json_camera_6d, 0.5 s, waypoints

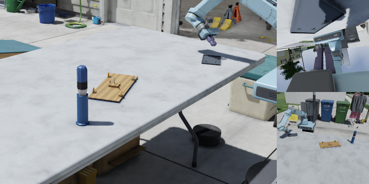R 389 -254 2284, 45 80 -40, 82 -19 55, 6. Base. Camera 680, 4 -93 -37
{"arm": {"position": [0.389, -0.254, 2.284], "rotation": [-0.363, 0.571, 0.737, 0.815, -0.188, 0.547], "gripper": 0.006}, "base": [0.000, 0.000, 0.000]}

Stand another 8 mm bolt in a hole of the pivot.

{"arm": {"position": [0.388, -0.255, 2.283], "rotation": [-0.362, 0.571, 0.736, 0.815, -0.188, 0.548], "gripper": 0.000}, "base": [0.000, 0.009, 0.000]}
